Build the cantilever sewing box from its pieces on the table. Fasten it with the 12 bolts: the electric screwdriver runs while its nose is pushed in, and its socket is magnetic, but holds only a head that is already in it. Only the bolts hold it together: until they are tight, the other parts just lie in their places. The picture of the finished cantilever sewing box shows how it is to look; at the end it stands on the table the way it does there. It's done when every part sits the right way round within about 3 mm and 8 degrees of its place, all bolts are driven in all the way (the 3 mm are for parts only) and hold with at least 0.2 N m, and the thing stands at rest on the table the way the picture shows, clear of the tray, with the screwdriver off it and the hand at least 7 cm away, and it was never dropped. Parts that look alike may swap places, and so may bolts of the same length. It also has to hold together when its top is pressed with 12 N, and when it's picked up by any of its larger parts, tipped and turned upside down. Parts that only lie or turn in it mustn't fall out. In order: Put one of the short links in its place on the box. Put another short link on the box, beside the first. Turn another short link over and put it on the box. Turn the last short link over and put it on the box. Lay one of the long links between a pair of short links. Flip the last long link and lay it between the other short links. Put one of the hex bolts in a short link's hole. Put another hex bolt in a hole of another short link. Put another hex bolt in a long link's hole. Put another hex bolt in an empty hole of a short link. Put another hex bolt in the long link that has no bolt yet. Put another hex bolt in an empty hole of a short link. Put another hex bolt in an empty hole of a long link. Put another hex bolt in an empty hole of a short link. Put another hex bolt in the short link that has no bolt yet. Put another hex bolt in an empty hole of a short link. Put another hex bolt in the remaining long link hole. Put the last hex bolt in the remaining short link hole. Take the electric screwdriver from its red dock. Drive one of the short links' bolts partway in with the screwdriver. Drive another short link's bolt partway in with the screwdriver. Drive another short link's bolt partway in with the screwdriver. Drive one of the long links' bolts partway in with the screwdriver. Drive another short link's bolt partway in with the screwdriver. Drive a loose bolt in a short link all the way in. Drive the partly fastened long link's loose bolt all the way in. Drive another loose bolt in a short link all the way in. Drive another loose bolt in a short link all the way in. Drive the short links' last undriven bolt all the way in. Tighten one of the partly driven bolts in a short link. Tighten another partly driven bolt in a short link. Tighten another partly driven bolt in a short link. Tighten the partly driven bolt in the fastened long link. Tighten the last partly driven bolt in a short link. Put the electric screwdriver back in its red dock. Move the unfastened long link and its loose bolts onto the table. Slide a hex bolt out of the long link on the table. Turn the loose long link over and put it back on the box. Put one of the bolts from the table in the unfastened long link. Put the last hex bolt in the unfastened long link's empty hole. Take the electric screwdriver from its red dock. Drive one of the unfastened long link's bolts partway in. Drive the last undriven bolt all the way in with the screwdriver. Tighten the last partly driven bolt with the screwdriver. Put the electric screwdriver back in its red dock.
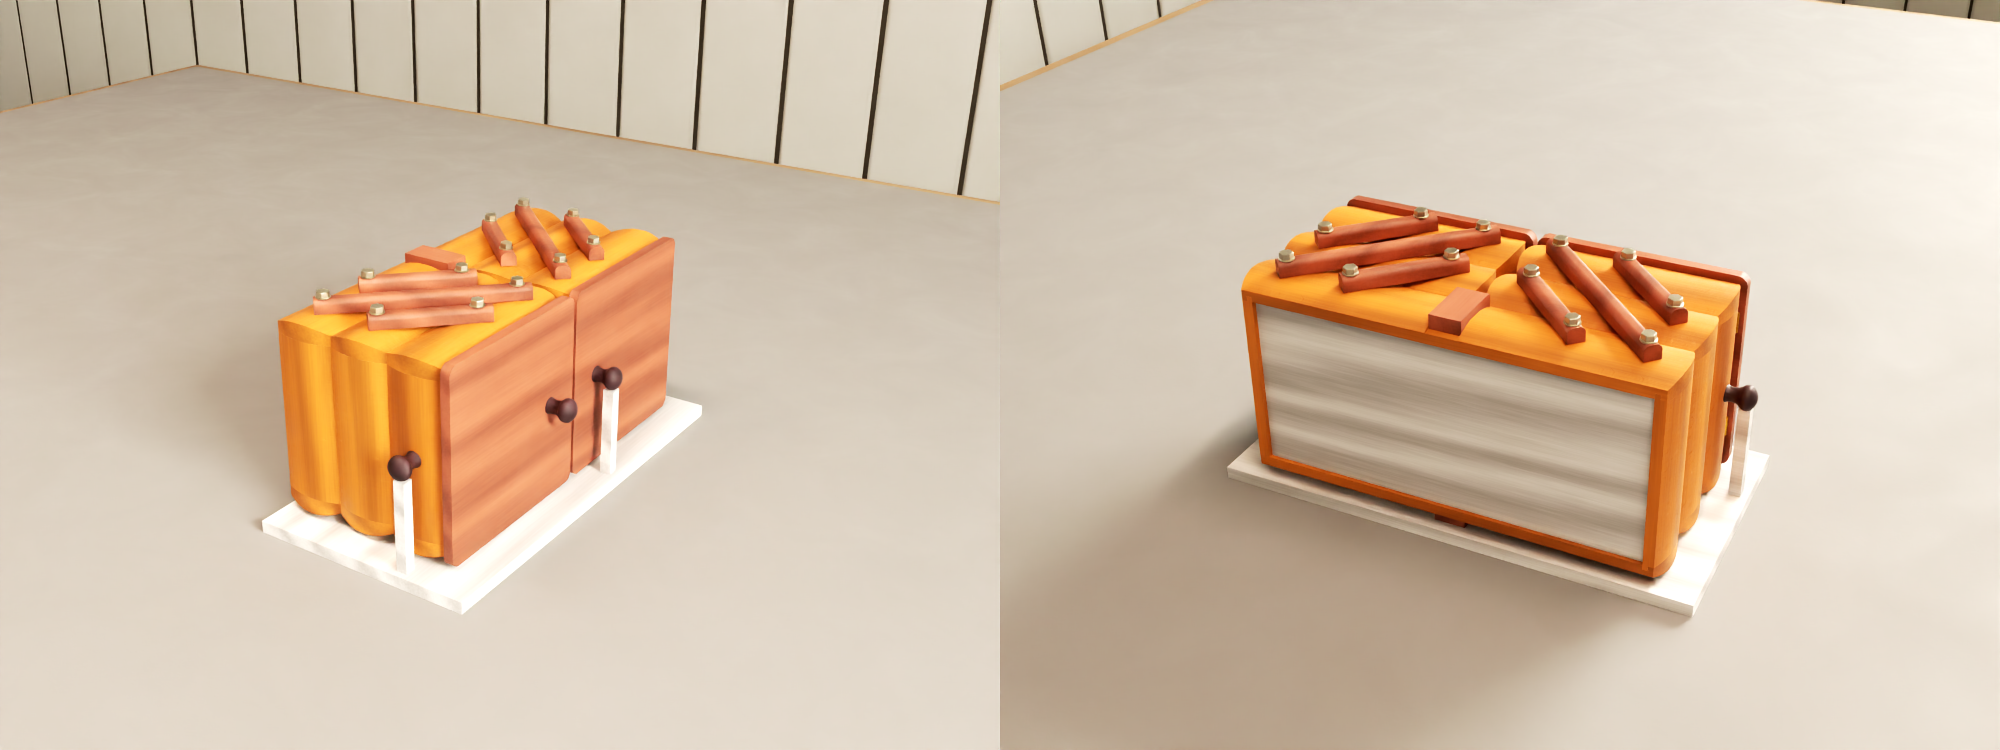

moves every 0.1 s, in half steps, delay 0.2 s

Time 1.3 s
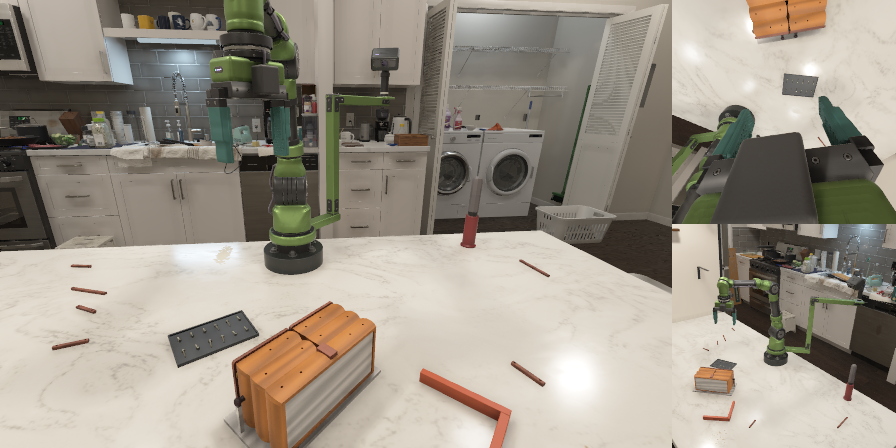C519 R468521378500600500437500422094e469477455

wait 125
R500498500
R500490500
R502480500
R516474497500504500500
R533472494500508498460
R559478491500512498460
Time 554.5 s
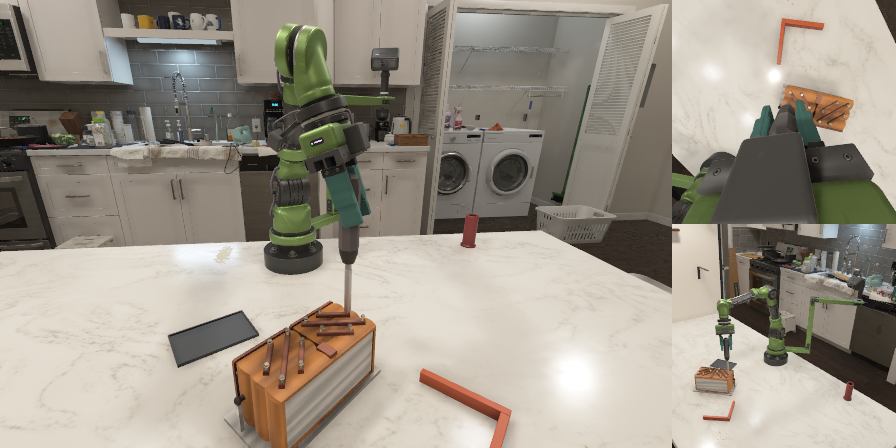C519 R507540362532594490467501406033e479480445

R490502502499500494500
R493500497
R501498494504500501500
hold
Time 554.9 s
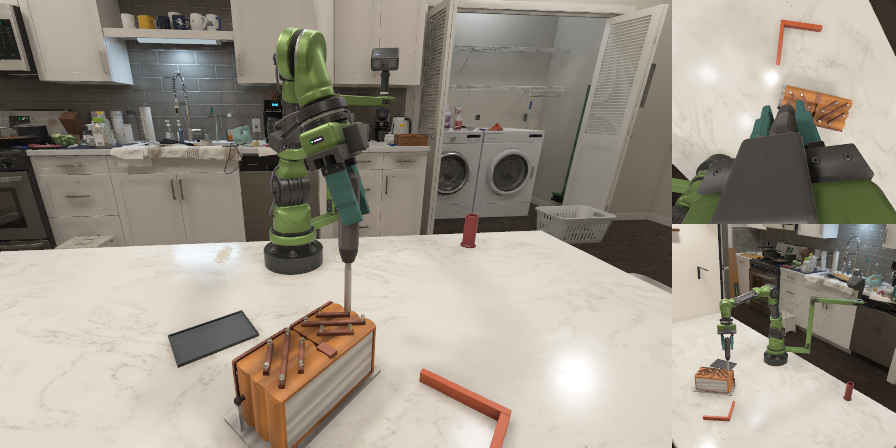C519 R507540364534593487467498406033e477479448

R502500498
hold
R500500500500500502500
hold
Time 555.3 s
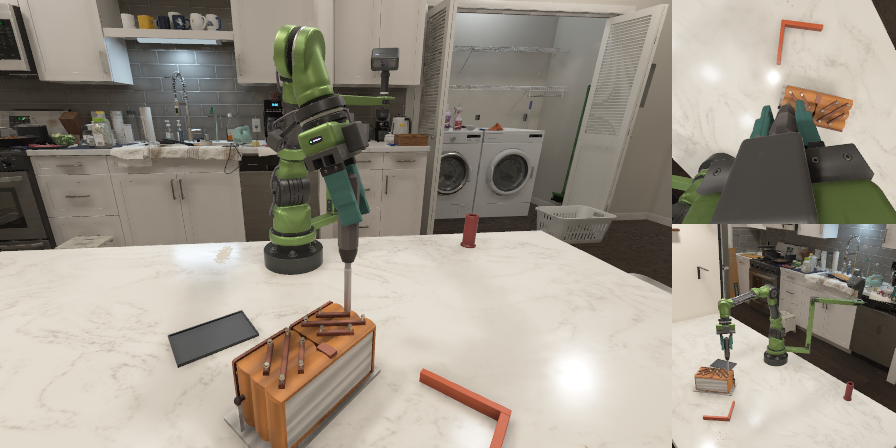C519 R507540363533594489467500406033e478479446

R500500500
hold
hold
hold
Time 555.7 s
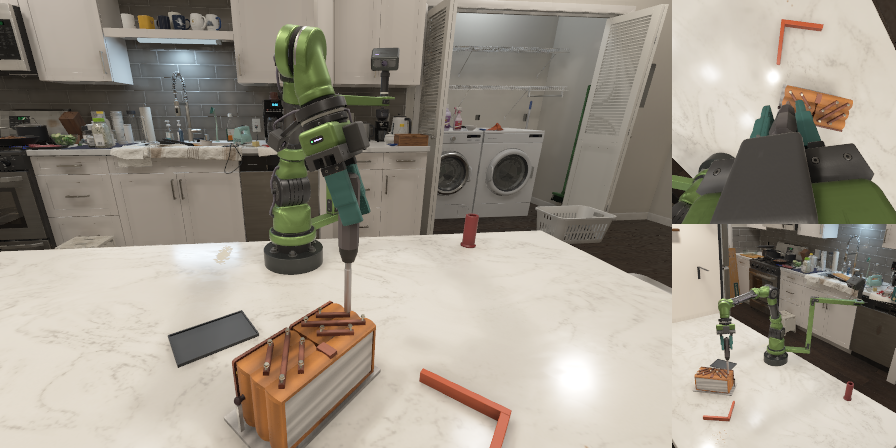C519 R507540363533594489467500406033e478479446

hold
hold
R500498500
R498494500
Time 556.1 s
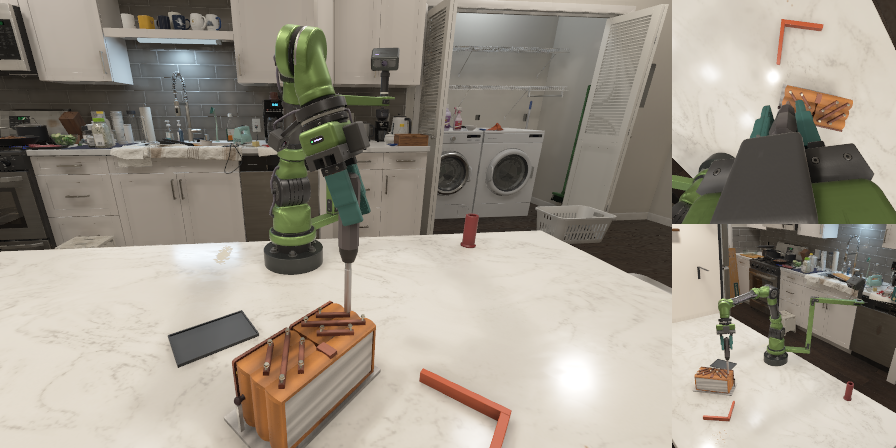C519 R507540363533594489467500406033e478479446

R498492500
R500488498
hold
R500494500
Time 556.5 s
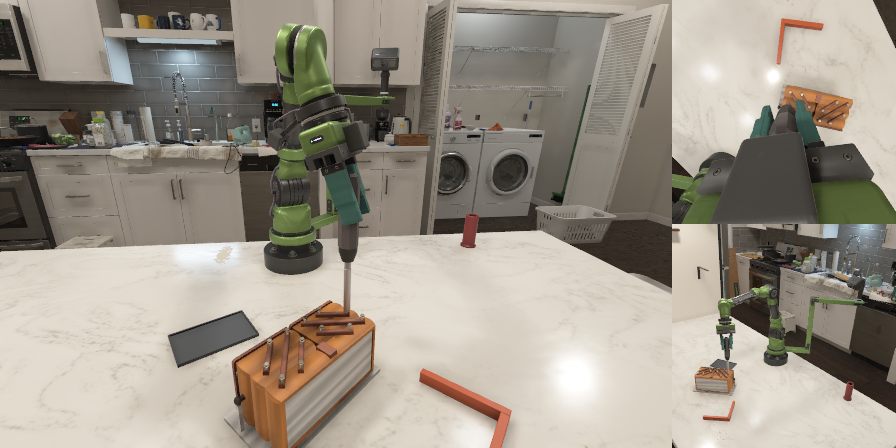C519 R507539363532594489467500406033e478479446

hold
hold
hold
hold
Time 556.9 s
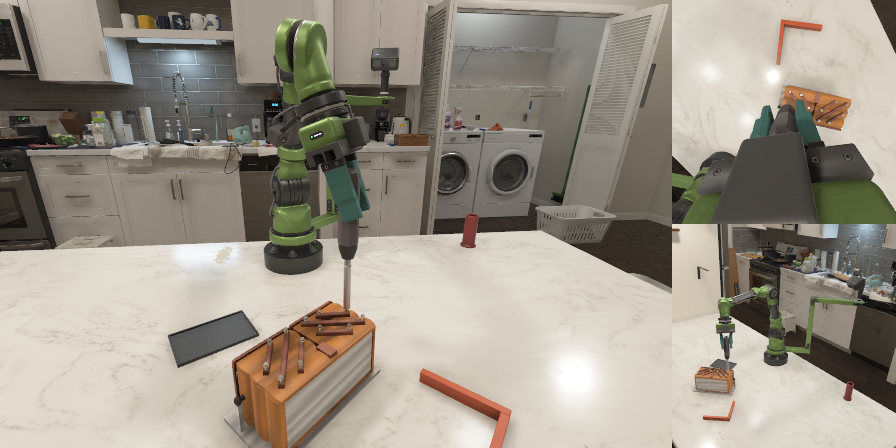C519 R507538363532594489467500406033e478479446

hold
hold
hold
hold
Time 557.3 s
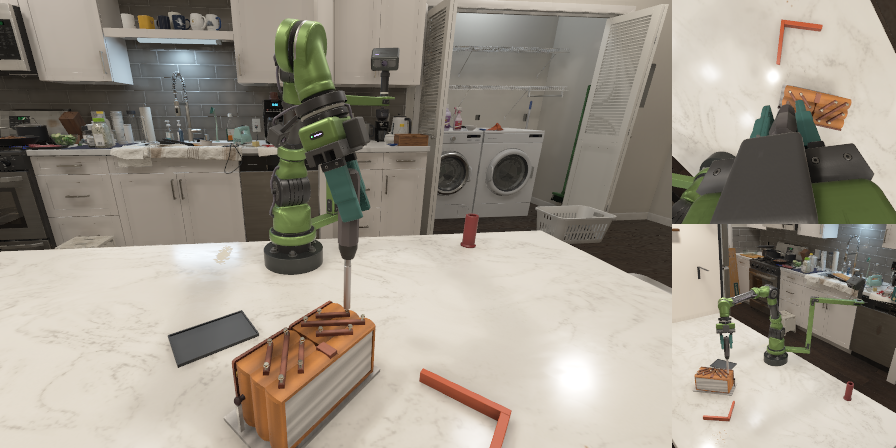C519 R507538363532594489467500406033e478479446

hold
hold
hold
hold
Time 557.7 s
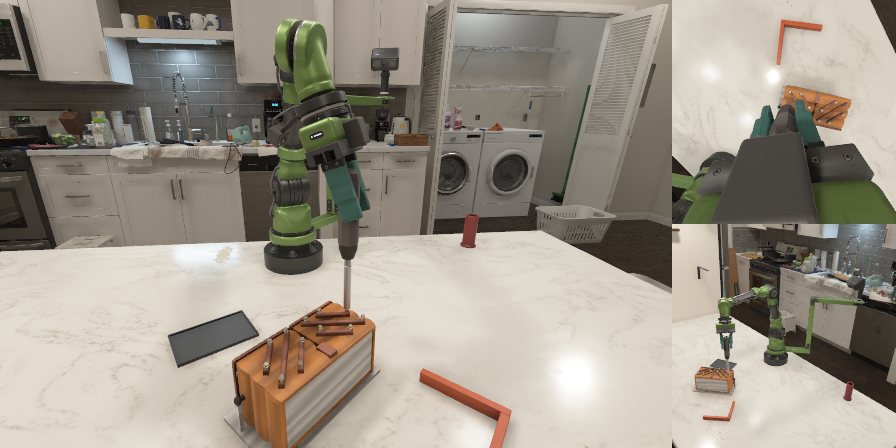C519 R507538363532594489467500406033e478479446

hold
hold
hold
hold
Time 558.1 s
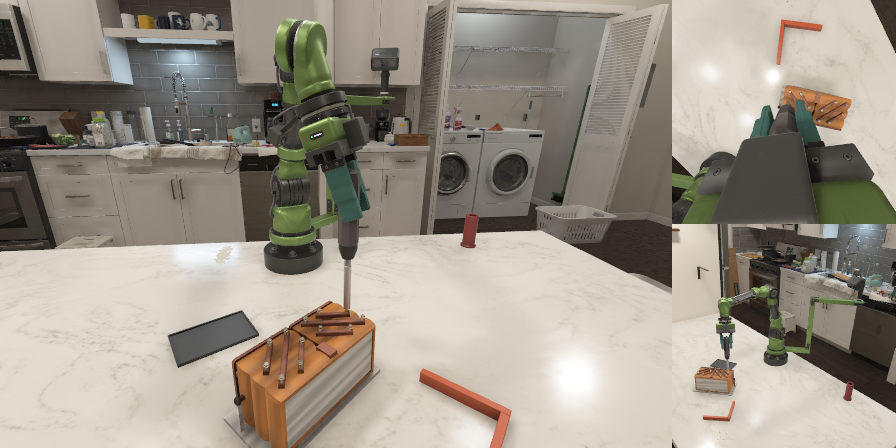C519 R507538363532594489467500406033e478479446

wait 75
R500494500
R500490500500502500500
R501484492500508500500
R504480477500516500500
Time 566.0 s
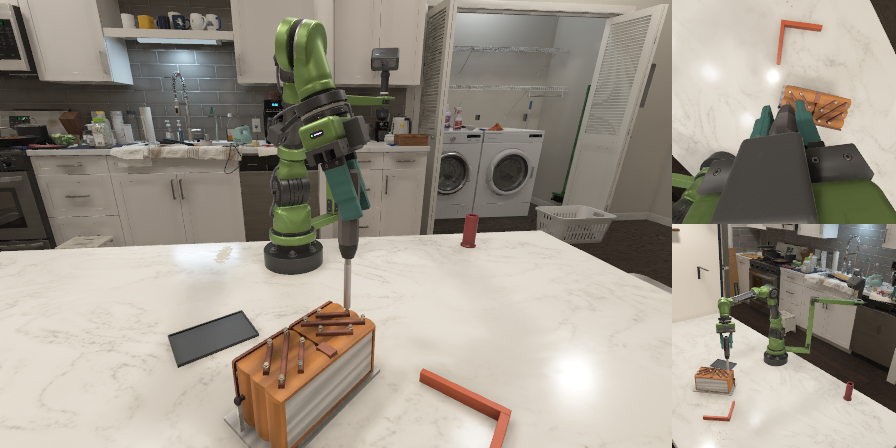C519 R507537363532594489467500406033e478479446

R506482458500526500500
R508488444500532500500
R505494450500528500500
R504498469498520500500
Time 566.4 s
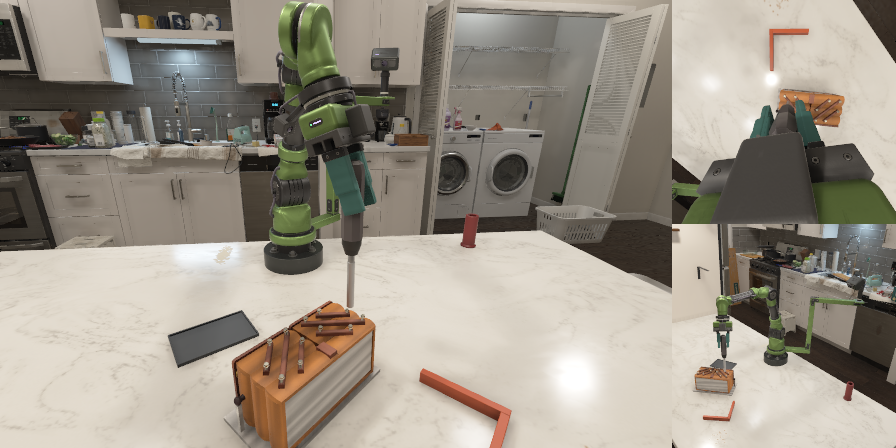C519 R508534354530594483450500413033e481482441

R502498487498510498500
hold
R500498500500502500500
hold
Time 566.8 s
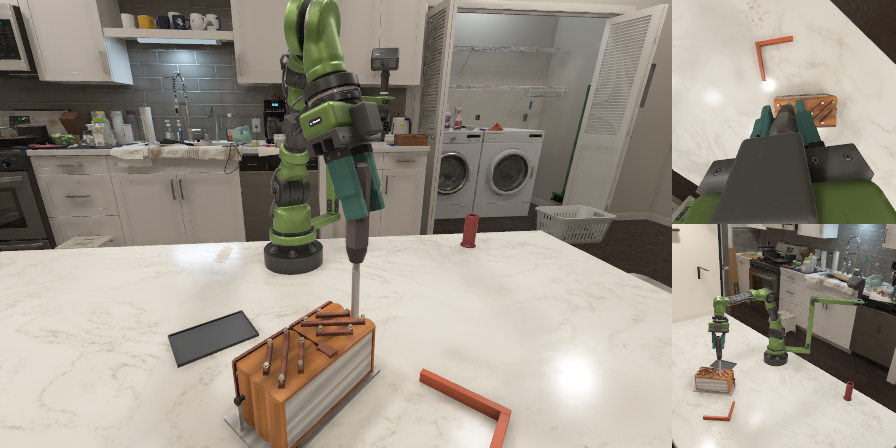C519 R509534350529594480443500418033e482483439

hold
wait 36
R498502498500506502500
R498506498503516504500
R497510496503522504500
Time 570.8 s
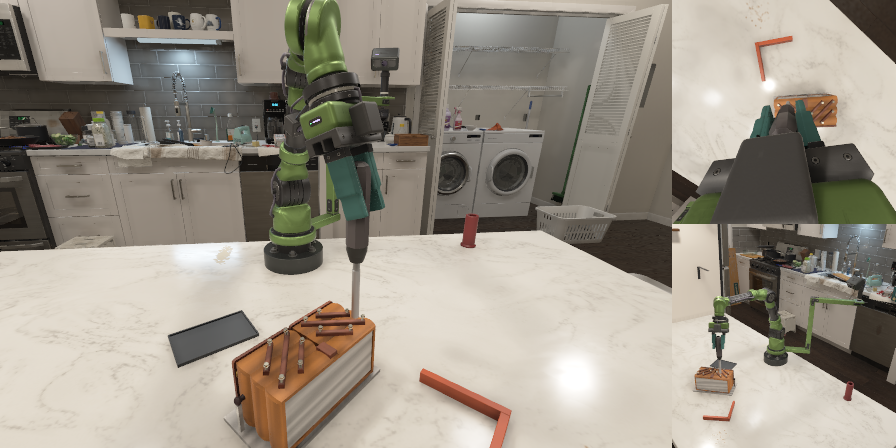C519 R509534350528594480442500419033e482483439

R495510495503524504500
R498508498503518504500
R498504498502510502500
R500504500
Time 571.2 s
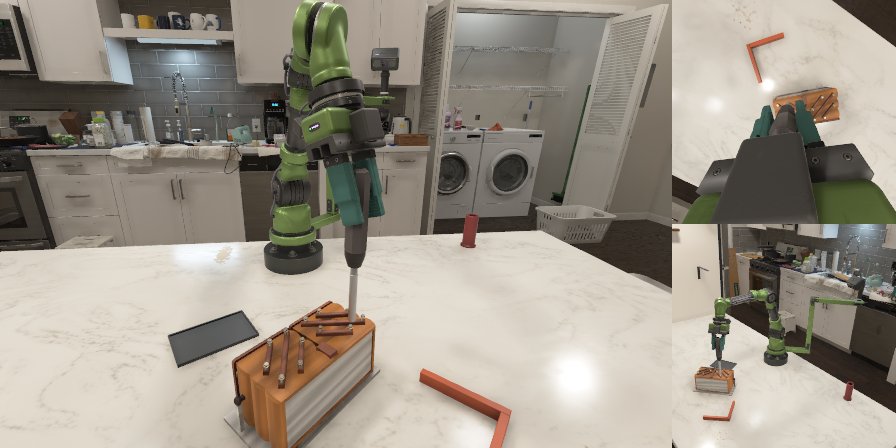C519 R508536349522595478429500429033e484483439

R500504500
R500502502
R500502502
hold
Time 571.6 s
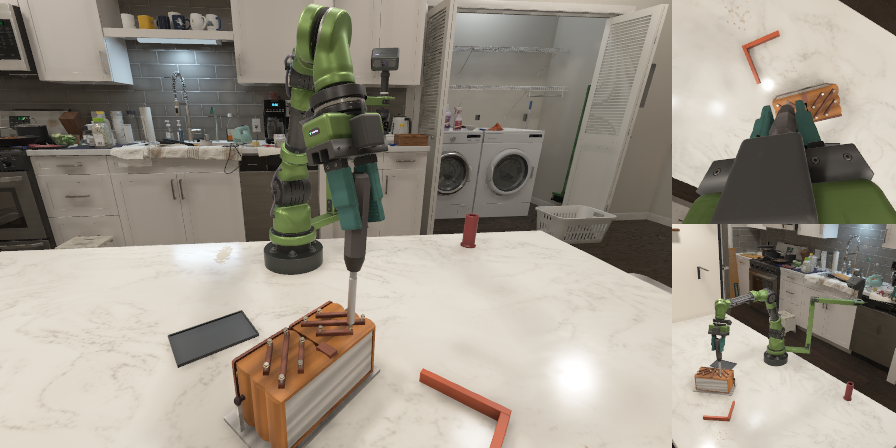C519 R508537349521595478428500431033e484483439

R500502500
hold
hold
hold
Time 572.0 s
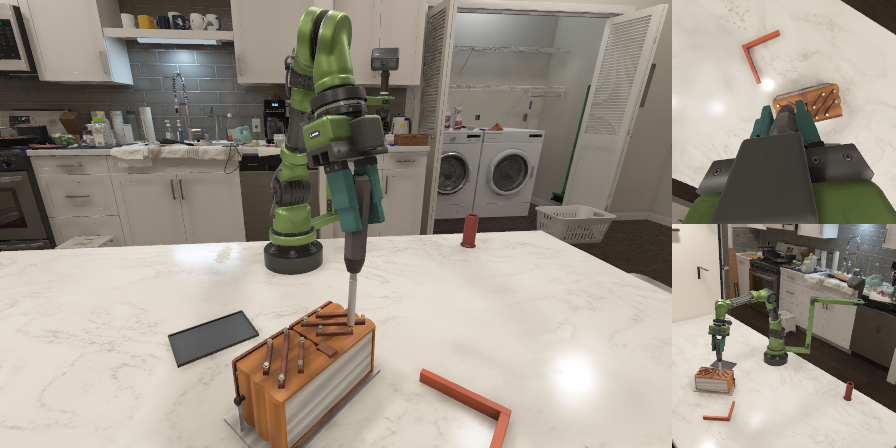C519 R508538349521595478428500431033e484483439

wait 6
R500502500
R500506500
R500510500
R500514502
R499514504
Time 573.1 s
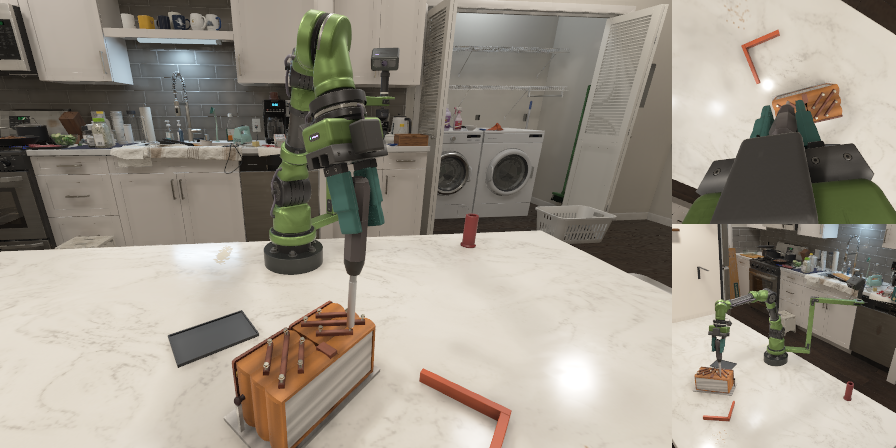C519 R508539349521595478428500431033e484483439

R499512504500500500500
R497510505500502498500
R495510507501502496500
R493504507499500496500
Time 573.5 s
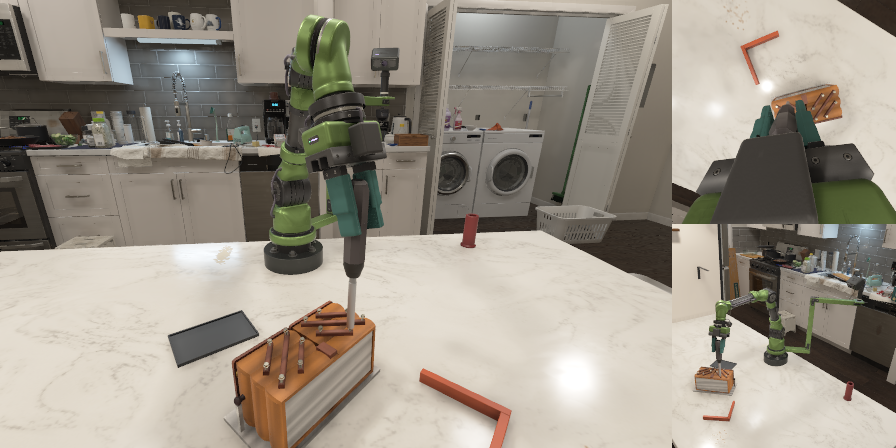C519 R508540349521595476428499431033e484483440

R495500507
R497500505502500498500
R499502504
hold
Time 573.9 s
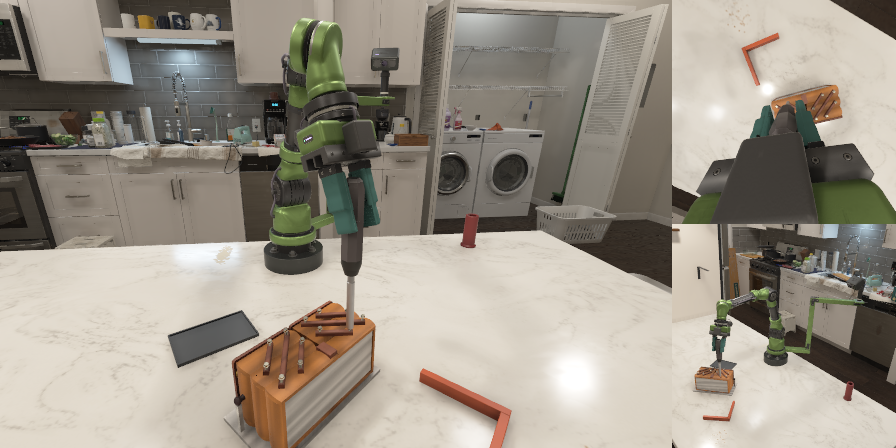C519 R507539350524594474428499431033e482481442

hold
hold
hold
hold
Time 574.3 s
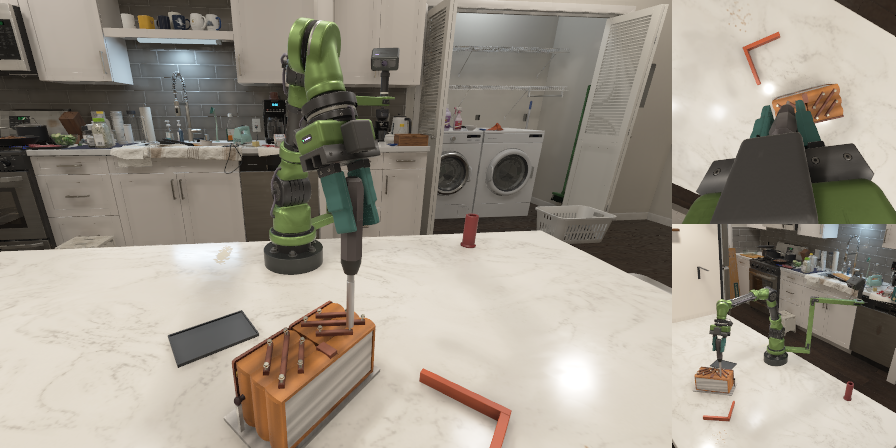C519 R507539351524594475427500431033e482481442

hold
hold
hold
hold
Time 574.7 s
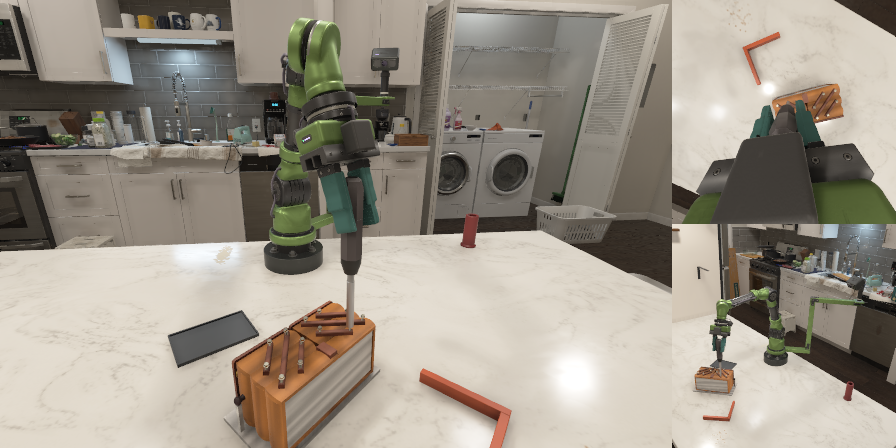C519 R507539351524594475427500431033e482481442

hold
hold
R500500500
hold
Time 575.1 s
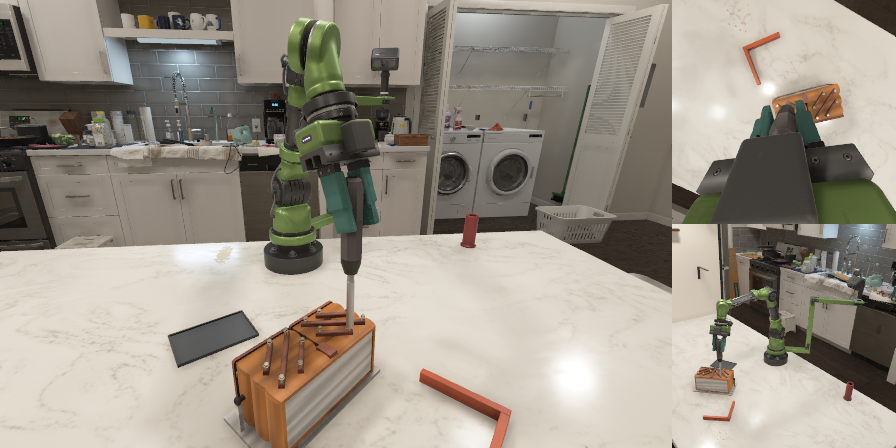C519 R507539351524594475427500431033e482481442

R500502498
R502502498
R502502502
hold
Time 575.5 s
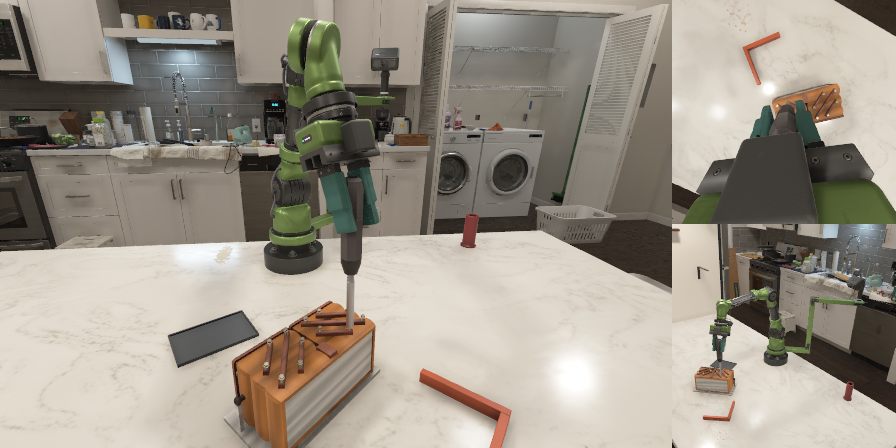C519 R507539351524594475427500431033e482481442

R498502502
R498502502500500500500
R498502500
R498502498
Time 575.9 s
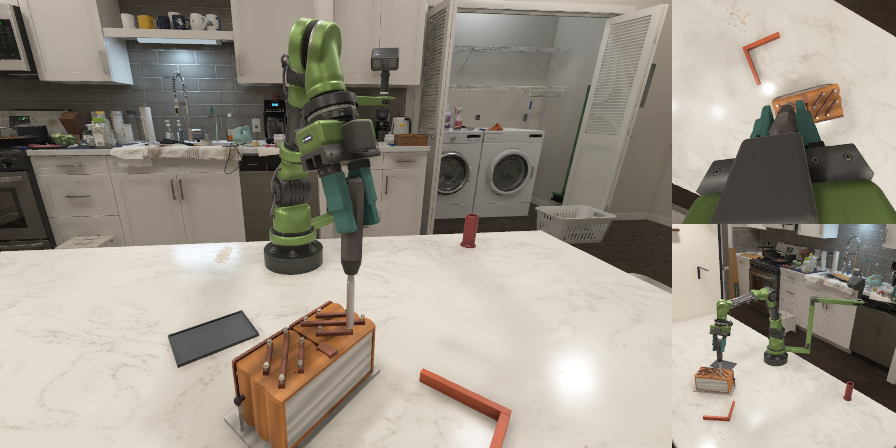C519 R507539351524594474427500431033e482481443

R500502498
R502502498
R502504500
R500508502
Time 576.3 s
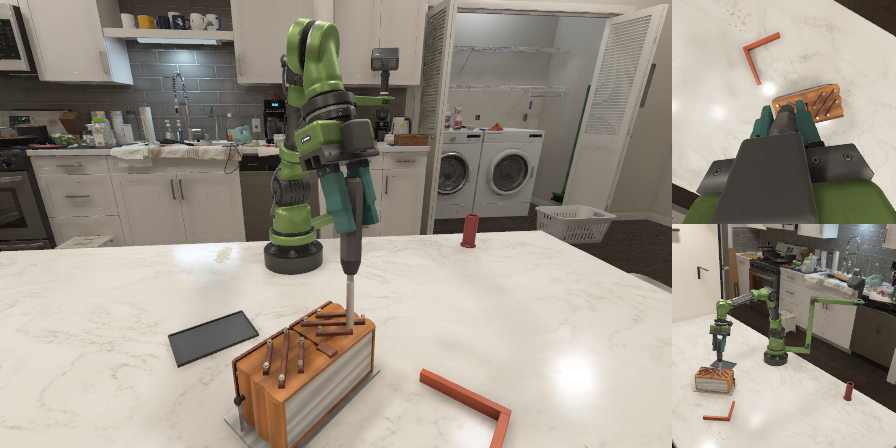C519 R507539351524594475427500431033e482481442

R500510502
R500512500
R500512500
R500510502
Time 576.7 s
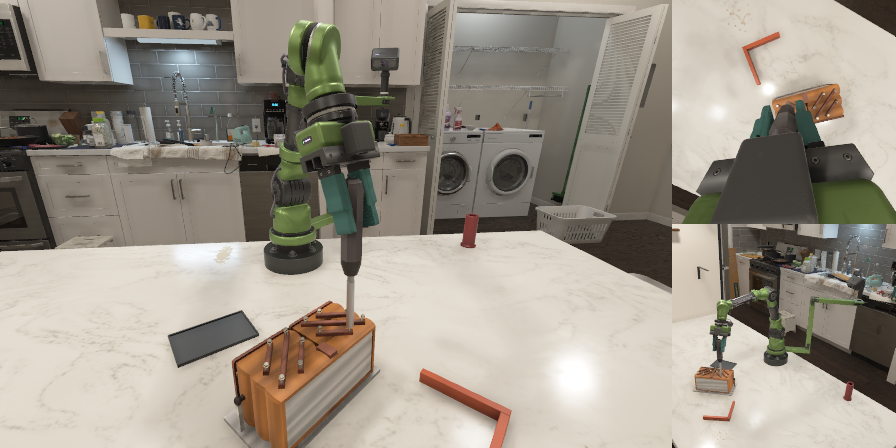C519 R507540351524594474427500431033e482481443

hold
R498510500
hold
R500510498
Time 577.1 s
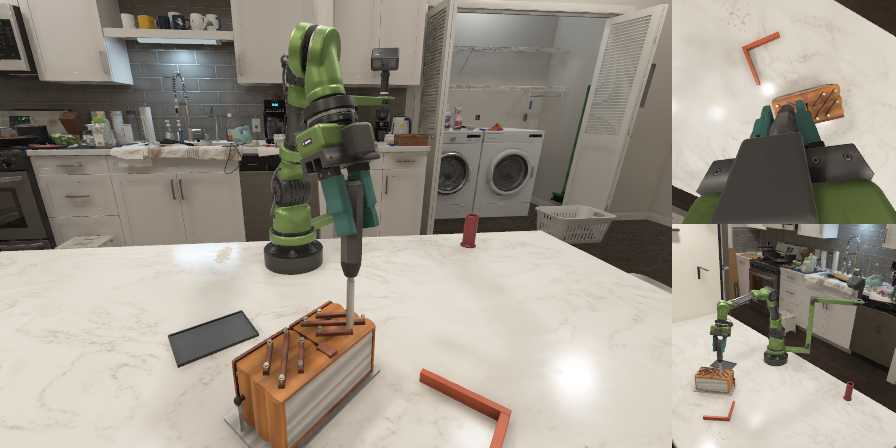C519 R507540351524594474427500431033e482481443

hold
hold
hold
hold
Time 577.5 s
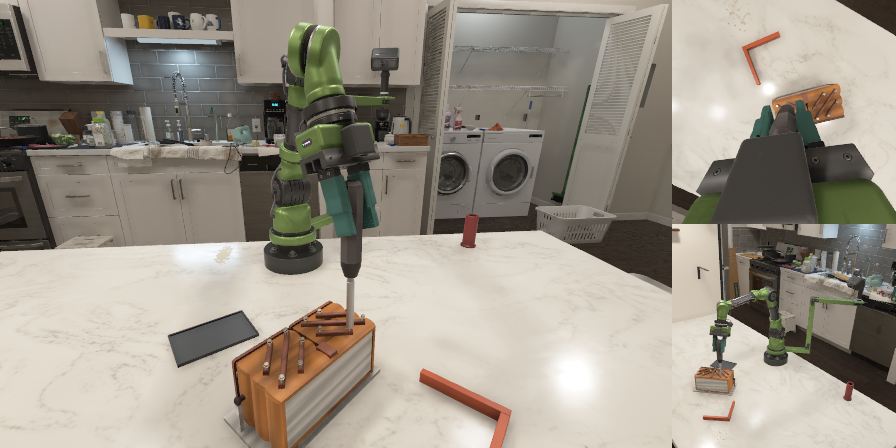C519 R507540351524594475427500431033e482481442

hold
hold
hold
hold
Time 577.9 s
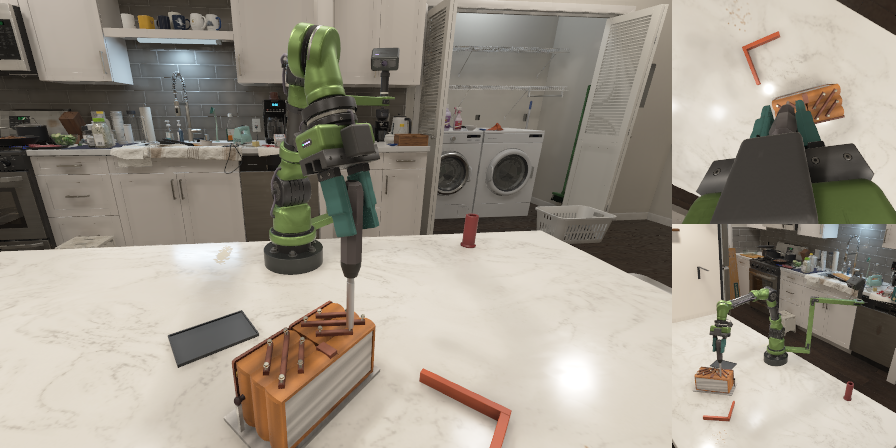C519 R507540351524594475427500431033e482481442

hold
hold
R500506500
R500502500
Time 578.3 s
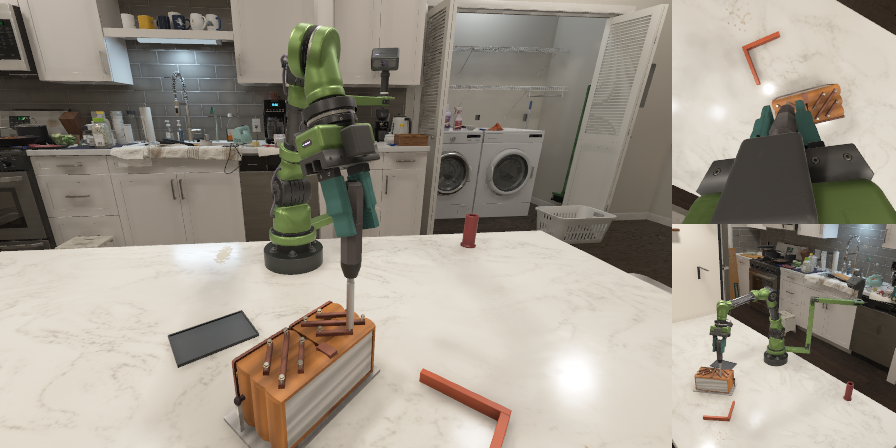C519 R507540351524594475427500431033e482481442

R498502498502500500500
R495504495504500497500
R501506496504500501500
R510504498501500506500
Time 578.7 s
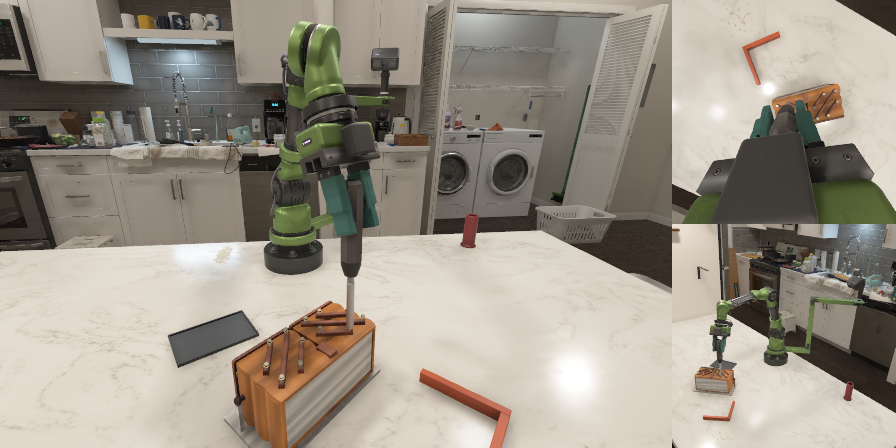C519 R506540351525594475428501431033e482482441

R507504505497500507500
R502504510494500501500
R493504507495500497500
R490502502499500494500
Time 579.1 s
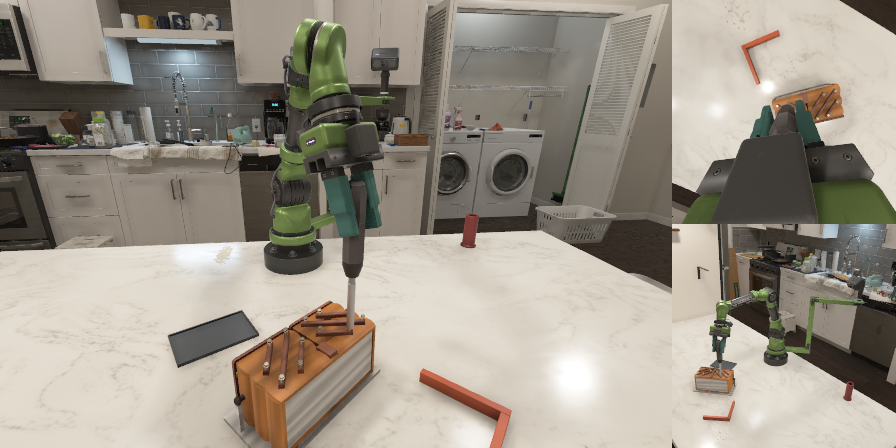C519 R507540351522594475428499431033e482481443

R493502497
R501500496502500502500
R503500495503500504500
hold
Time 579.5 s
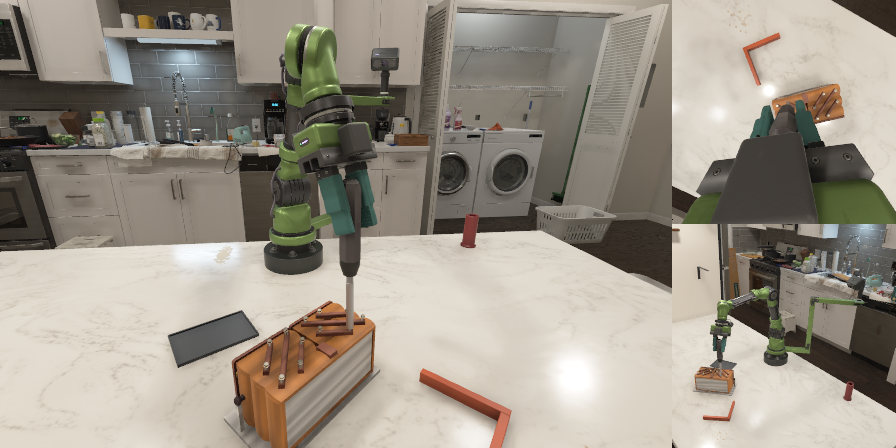C519 R506540351525593474427500431033e481481443

hold
hold
hold
hold
hold
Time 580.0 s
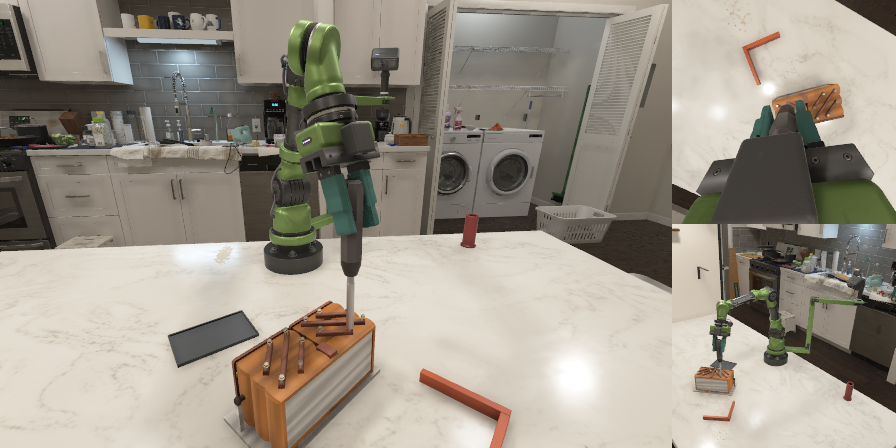C519 R507540351524594475427500431033e482481442

hold
R500500500
R500498500
R500494500
R500490500
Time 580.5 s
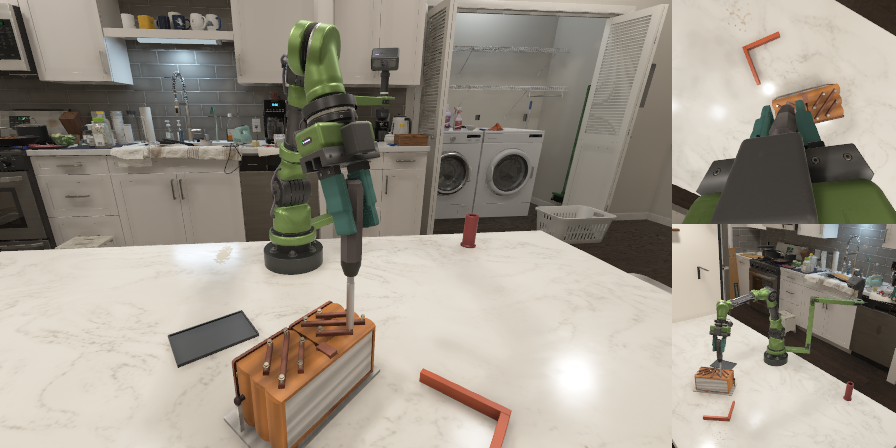C519 R507540351524594475427500431033e482481442

R500488500
hold
hold
R500498500
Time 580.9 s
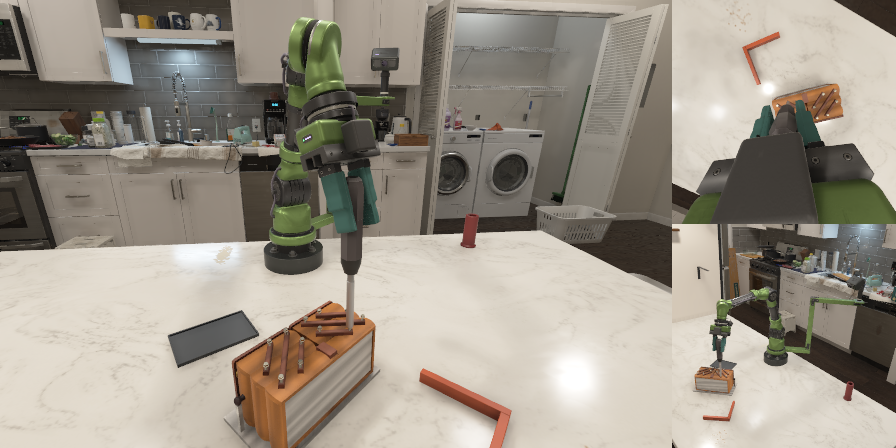C519 R507538351524594475427500431033e482481442

hold
hold
R500498500
hold
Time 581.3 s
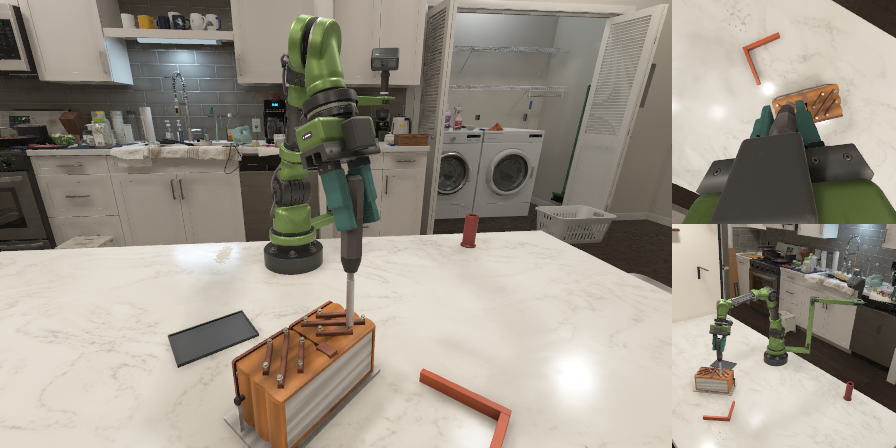C519 R507538351524594475427500431033e482481442

hold
hold
hold
hold
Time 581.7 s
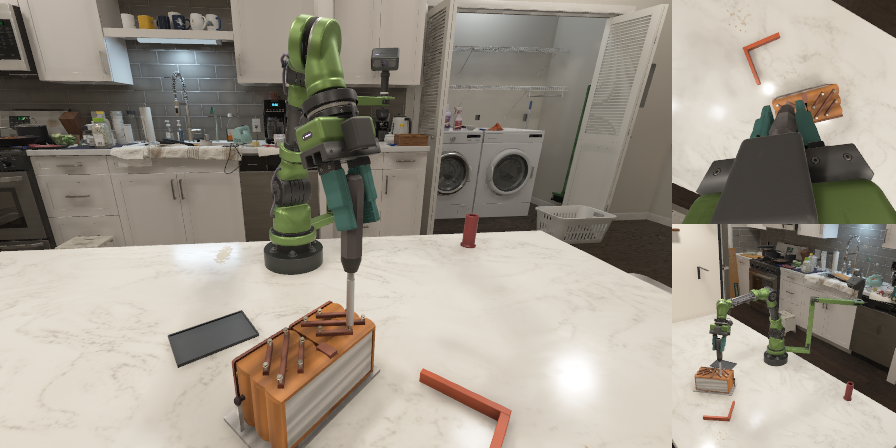C519 R507538351524594475427500431033e482481442

hold
hold
hold
hold
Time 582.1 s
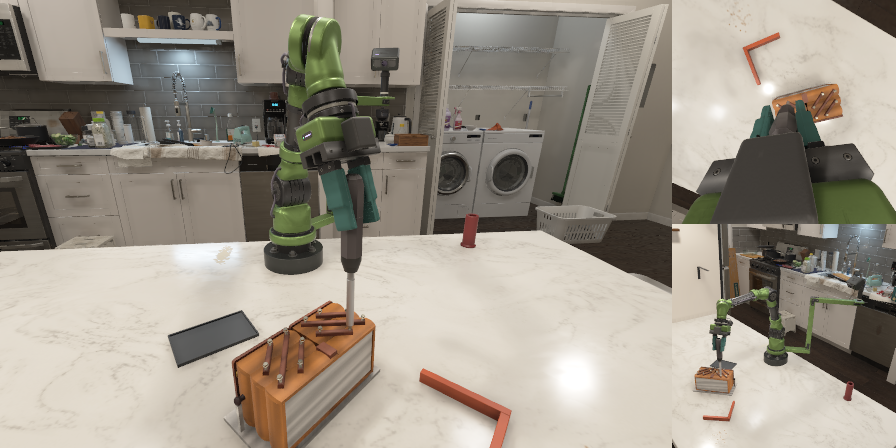C519 R507538351524594475427500431033e482481442

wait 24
R500496500
R500492502
R503488508
R511486514
